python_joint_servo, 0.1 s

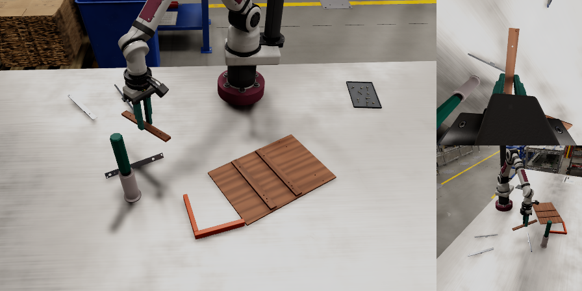R joints 44 32 98 -16 56 75, 303 -301 887, 1 -4 -100, -73 69 -3, 19. Camera 1082 -115 1591, -70 2 -72, 3 100 0
arm.servo_j([0.771, 0.563, 1.709, -0.285, 0.971, 1.316])
arm.gripper.move(0.019)

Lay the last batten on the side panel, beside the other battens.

arm.servo_j([0.654, 0.523, 1.785, -0.271, 0.953, 1.469])
arm.gripper.move(0.000)
